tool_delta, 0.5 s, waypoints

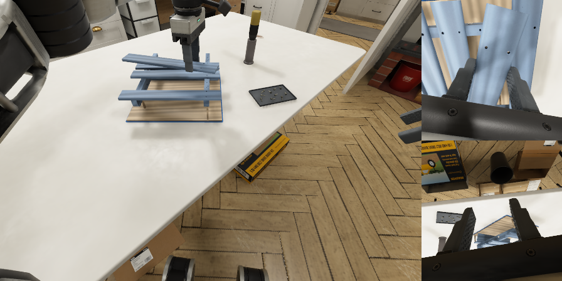R 341 214 218, -40 87 30, -61 0 -79, 47. L -52 241 502, 0 100 1, -29 1 -96, 43. Base. Head 7 49. Camera 398, 0 76 65, 100 0 0

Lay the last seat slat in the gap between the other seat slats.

R500500500 L508494546499499468487 B500500500 E500500
